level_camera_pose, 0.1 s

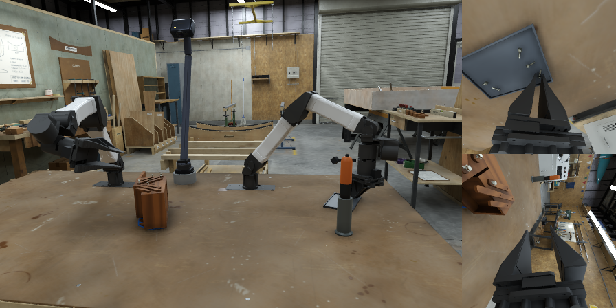R -328 199 901, 95 26 -19, 28 -96 8, 40. L 430 404 1105, -1 100 -1, 90 1 43, 11. Camera 419, -1 21 98, 100 3 0
R418550475595526481528404508040 L608601526499600499590501543011

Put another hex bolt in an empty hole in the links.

L608601526500600499590501543000
